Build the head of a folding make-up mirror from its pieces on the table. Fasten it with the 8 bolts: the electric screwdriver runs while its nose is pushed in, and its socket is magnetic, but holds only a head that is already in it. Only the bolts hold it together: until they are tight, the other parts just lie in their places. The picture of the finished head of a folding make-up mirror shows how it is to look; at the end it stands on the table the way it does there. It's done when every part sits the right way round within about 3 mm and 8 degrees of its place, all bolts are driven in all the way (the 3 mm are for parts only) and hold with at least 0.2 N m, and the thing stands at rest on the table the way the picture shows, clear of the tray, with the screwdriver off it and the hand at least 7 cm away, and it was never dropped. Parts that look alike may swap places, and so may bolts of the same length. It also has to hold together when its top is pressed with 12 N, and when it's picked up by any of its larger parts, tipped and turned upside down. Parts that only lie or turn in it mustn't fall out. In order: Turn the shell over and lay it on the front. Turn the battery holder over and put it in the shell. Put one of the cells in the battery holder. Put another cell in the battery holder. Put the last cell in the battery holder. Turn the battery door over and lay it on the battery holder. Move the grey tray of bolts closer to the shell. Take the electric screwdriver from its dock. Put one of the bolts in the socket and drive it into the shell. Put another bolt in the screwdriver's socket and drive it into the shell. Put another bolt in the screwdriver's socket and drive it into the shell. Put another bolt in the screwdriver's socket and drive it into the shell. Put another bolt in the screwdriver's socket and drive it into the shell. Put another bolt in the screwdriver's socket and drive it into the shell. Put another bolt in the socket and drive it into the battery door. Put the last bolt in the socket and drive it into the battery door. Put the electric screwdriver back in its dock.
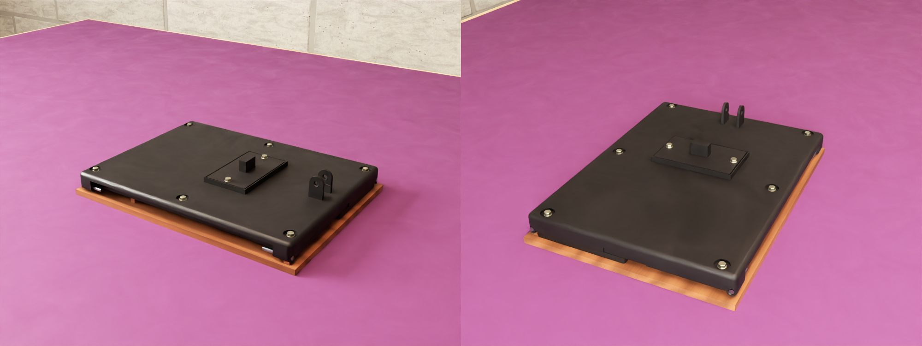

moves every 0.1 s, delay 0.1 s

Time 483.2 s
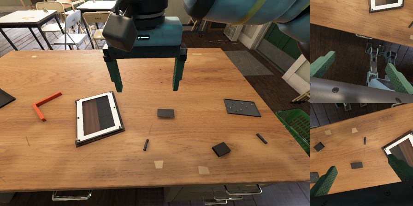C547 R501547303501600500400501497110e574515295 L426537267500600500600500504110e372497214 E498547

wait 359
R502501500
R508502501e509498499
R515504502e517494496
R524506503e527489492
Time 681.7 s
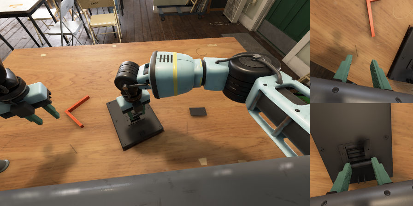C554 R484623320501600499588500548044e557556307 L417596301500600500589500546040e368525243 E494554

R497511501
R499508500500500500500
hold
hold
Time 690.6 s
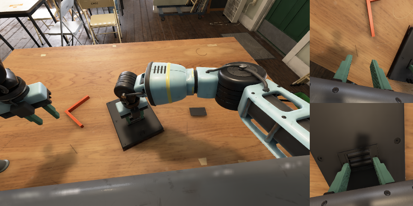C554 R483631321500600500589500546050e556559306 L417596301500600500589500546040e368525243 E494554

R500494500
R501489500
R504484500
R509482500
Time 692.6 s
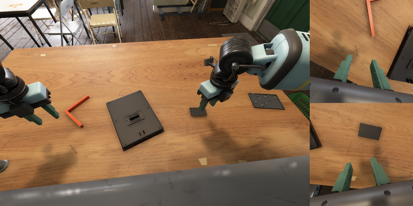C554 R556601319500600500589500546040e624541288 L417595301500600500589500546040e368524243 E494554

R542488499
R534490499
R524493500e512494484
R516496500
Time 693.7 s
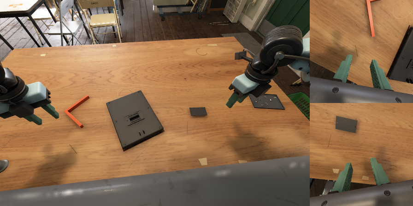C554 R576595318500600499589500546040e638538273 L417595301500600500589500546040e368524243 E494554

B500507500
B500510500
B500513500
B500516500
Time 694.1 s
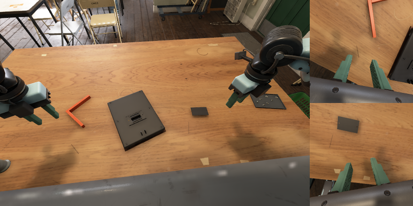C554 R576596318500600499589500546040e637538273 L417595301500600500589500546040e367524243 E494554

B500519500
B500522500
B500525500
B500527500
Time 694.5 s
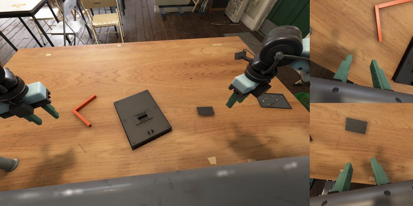C554 R576596318500600499589500546040e636538272 L417595301500600500589500546040e367524243 E494554

B500529500
B500532500
B500534500
B500535500
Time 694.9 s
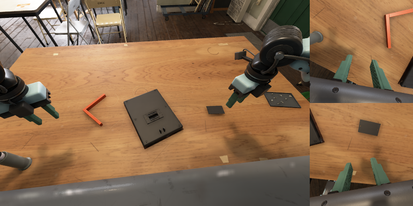C554 R576596318500600499589500546040e638538273 L417595301500600500589500546040e368524243 E494554

B500536501
B500537501
B501538500
B501538500
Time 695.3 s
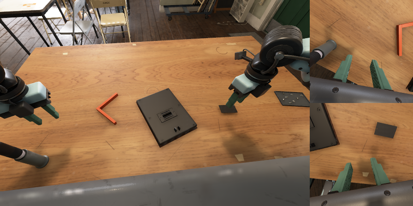C554 R576596318500600499589500545040e638538273 L417595301500600500589500546040e368524243 E494554

B500538500
B500538500
B500538500
B500537500
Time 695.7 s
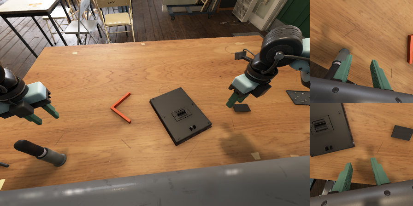C554 R576596318500600499589500546040e636538272 L417595301500600500589500546040e366524243 E494554

B500536500
B500534500
B500532500
B500531500
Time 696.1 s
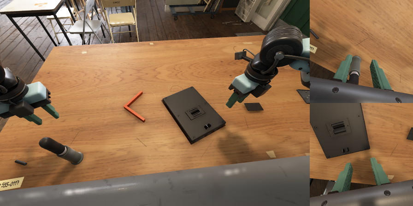C554 R576595318500600499589500545040e638538273 L417595301500600500589500546040e368524243 E494554

B500529500
B500526500
B500523500
B500520500
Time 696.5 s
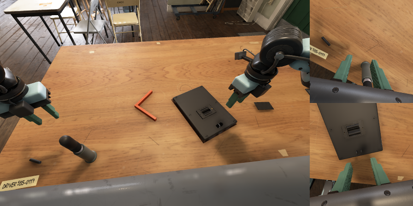C554 R576595318500600499589500545040e638538273 L417595301500600500589500546040e369524243 E494554

B500518500
B500515500
B500512500
B500508501
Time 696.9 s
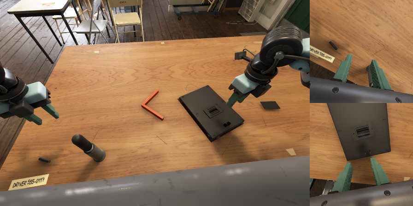C554 R576595318500600499589500545040e638538273 L417595301500600500589500546040e368524243 E494554

B500504500
hold
hold
hold
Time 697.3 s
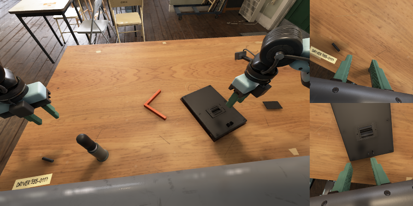C554 R576596318500600499589500545040e638538273 L417595301500600500589500546040e368524243 E494554

hold
hold
hold
hold
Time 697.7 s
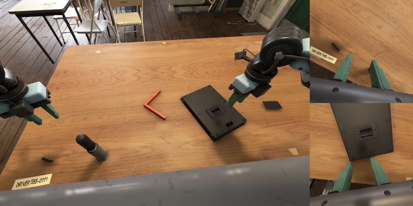C554 R576596318500600499589500545040e638538273 L417595301500600500589500546040e368524243 E494554

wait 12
L497504497500503500500
L494508492500507500500
L489514486500512500500
L484519481500517500515
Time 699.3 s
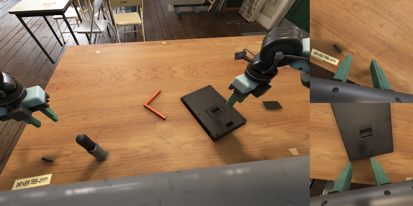C554 R576596318500600499589500545040e638538273 L414599297500600500593500537040e366527239 E494554

L480525476500522500500
L477529472500526500500
L476530471500526500500e490525463
L477530473500524500500
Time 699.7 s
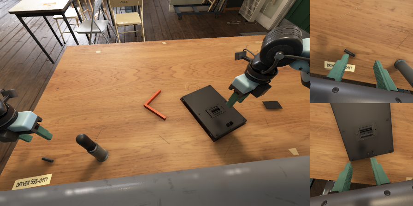C554 R576595318500600499589500546040e638538272 L405610285500600500600500501055e362536224 E494554

L482529477500520500500
L487528483500515500500
L492527489500509500500
L496523496500504501500
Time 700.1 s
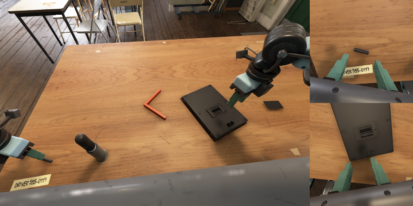C554 R576594318500600499589500545040e638538272 L399622277501600500597500477055e361541215 E494554

L499517498
L500511499
L500505500
hold
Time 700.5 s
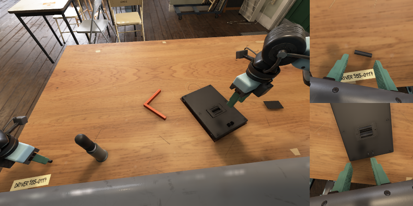C554 R576594318500600499589500545040e638538272 L398628277500600500597500476055e361541217 E494554

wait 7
L501503500
L502507501500501499500
L503511502
L503514502e501505510
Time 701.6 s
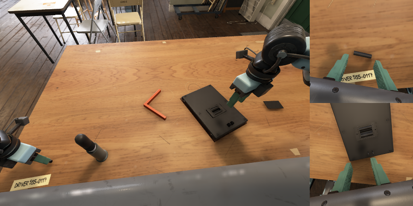C554 R576594318500600499589500546040e638538272 L399630277500600500597500476055e361541219 E494554

Re500500500 L502514501
L501511500e501505504
L500506500
L499504499
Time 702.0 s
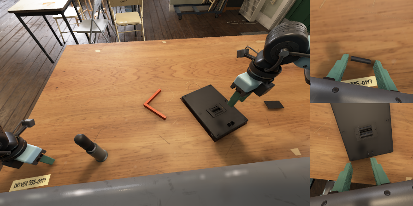C554 R576593317500600499589500545040e638537272 L400634277500600500597499476055e361542221 E494554

hold
hold
L500500500500500500460
L500500500500500500460
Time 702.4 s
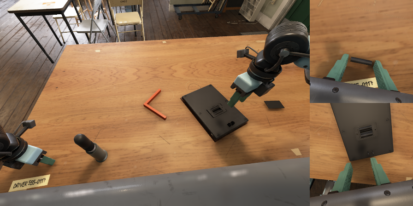C554 R576593317500600499589500546040e638537272 L399634277500600500597500476054e361542221 E494554

L500500500500500500460
L500500500500500500490
L500500500500500500490
L500500500500500500490
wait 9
L500498499
L500494499
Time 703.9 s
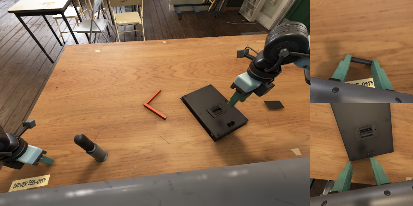C554 R576593317500600499589500545040e638537272 L399634277500600500597500476044e361542221 E494554

L500486500
L500479501
L499470501
L499463501
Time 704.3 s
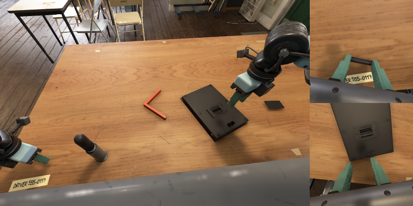C554 R576593317500600499589500546040e638537272 L399625277500600500597500476044e361541216 E494554

L499457500
L499453499
L500452499
L501452499
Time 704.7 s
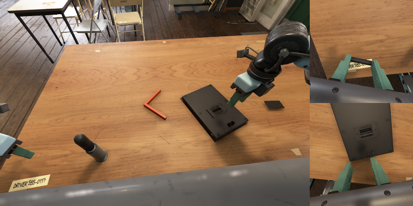C554 R576593317500600499589500546040e638537272 L399604277501600501597500476044e361540210 E494554

L501451500
L500452501
L500457501
L500465501
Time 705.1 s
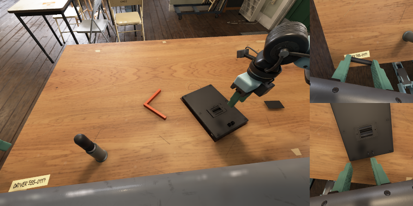C554 R576593317500600499589500545040e638537272 L399584277501600500597500476044e361538210 E494554

L500474500
L500483500
L500492500
hold
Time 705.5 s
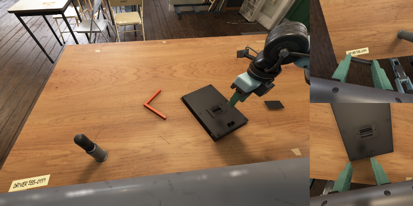C554 R576593317500600499589500545040e638537272 L399575277501600500597499476044e361536212 E494554

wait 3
B500499500
B501496500
B501491500
B502486500
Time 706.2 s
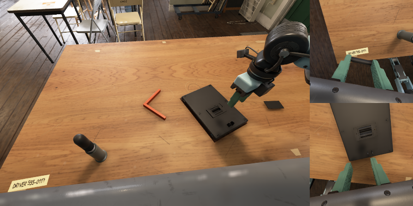C554 R577593317500600499589500545040e639537272 L399576277501600500597499476044e361536212 E494554

B502481500
B503477500
B503474500
B504471500
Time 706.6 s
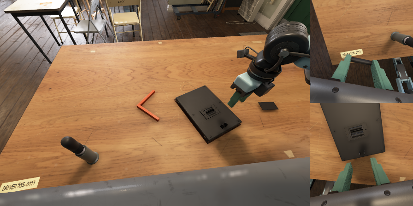C554 R576593317500600499589500546040e638537272 L399576277501600500597499476044e361536212 E494554

B504468500
B504465501
B504464501
B505464500
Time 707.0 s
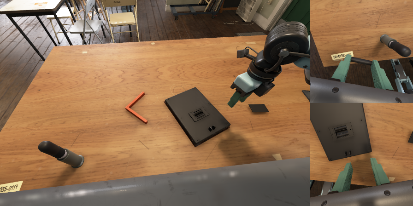C554 R576593317500600499589500545040e636537271 L399576277501600500597499476044e359536212 E494554

B505464500
B505465500
B504466500
L500500500 B504468500
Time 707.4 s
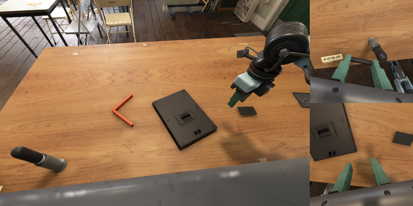C554 R576593317500600499589500545040e638537272 L399575277501600500597499476044e361536212 E494554

B504471500
B503474500
B502478500
B502483501
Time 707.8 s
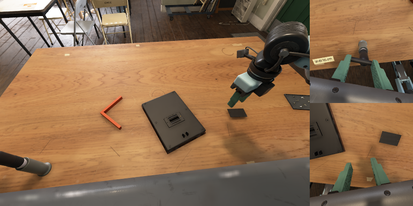C554 R576593317500600499589500546040e638537272 L399575277500600500597500476044e360536212 E494554

B502487500
B501492500
hold
hold
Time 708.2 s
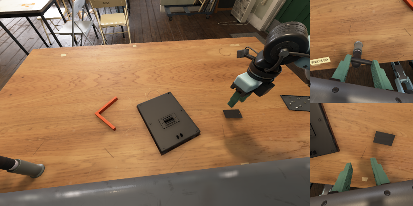C554 R576593317500600499589500546040e638537271 L399575277500600500597500476044e360536212 E494554

hold
hold
hold
hold
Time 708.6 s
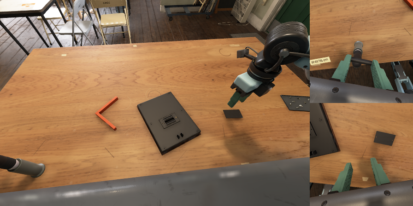C554 R576593317500600499589500545040e638537272 L399575277501600500597499476044e361536212 E494554

hold
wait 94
L503501501
L509503503500498500500
L518506506500497500500
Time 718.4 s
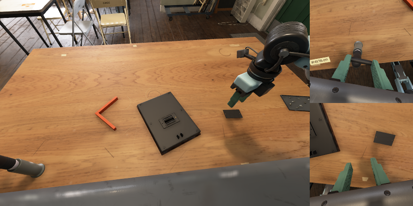C554 R576593317500600499589500546040e638537272 L400576277501600500597499476044e361536213 E494554

L528508509500496500500
L536512512500494500500
L542515515500492500500
L546516516500492500500e512486546
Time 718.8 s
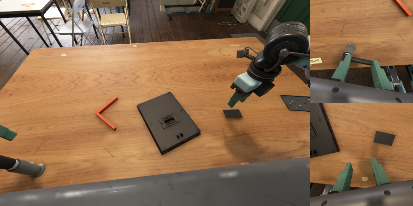C554 R576593317500600499589500546040e638537272 L413580282500600500599500484044e363532228 E494554

L547515517500492499500
L546514516501492499500
L546514515501492499500
L547515515500492499500
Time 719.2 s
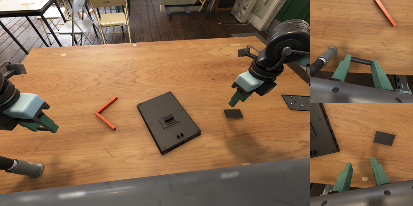C554 R576592317500600499589500545040e638537271 L434586289500600500600500496044e371526249 E494554

L548516516500492500500
L548517516501492500500e536498546
Re500497499 L547516516501492499500
L546515516500492499500
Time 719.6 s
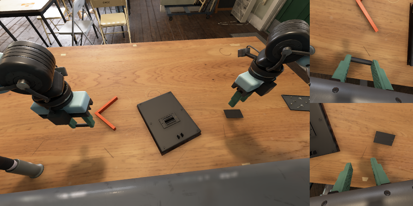C554 R576592317500600499589500545040e638537271 L455593295500600500600500509044e387525269 E494554

L545517516500493500500
L544519515500493500500
L545515516501492500500
L545515515501492500500
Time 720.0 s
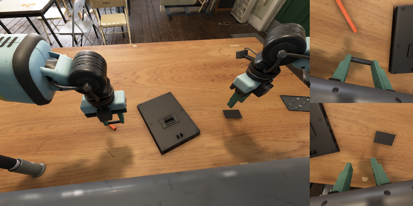C554 R576594318500600499589500545040e638538272 L475602303500600499598500521044e405530284 E494554

L545516515501492499500
L545515515501492499500
L545515515500492500500
L545515516500492500500
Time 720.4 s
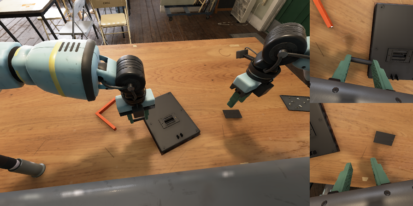C554 R576594318500600499589500546040e638538272 L495609310500600500595500533044e425537292 E494554

L544515517501492500500
L540516515501493499500
L534518513501494499500
L524519510501496500500e529511500
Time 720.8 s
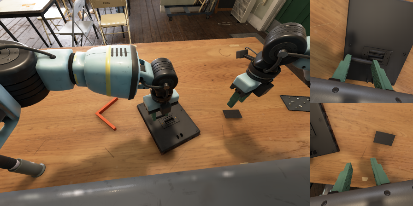C554 R576594318500600499589500546040e638538272 L512615316500600499591500542044e440542294 E494554

L515519506501498500500
L507515503
L502510501500499500500
L500506500
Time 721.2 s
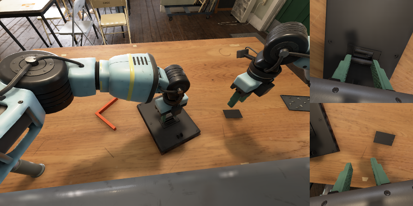C554 R576593317500600499589500546040e638538272 L520623318500600500589500546044e450547294 E494554

hold
hold
hold
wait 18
L501502500
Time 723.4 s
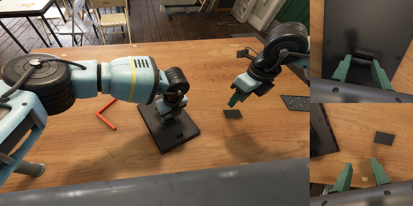C554 R576593317500600499589500546040e638538272 L520624318500600500588500547044e450547294 E494554

L502504500
L502505500
L502506500
L501506500
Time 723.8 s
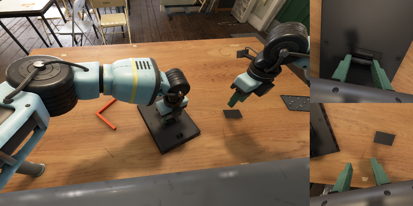C554 R576593317500600499589500546040e638538272 L521626318500600500588500547044e451548294 E494554

L500505500
L500503501
L500501500
hold
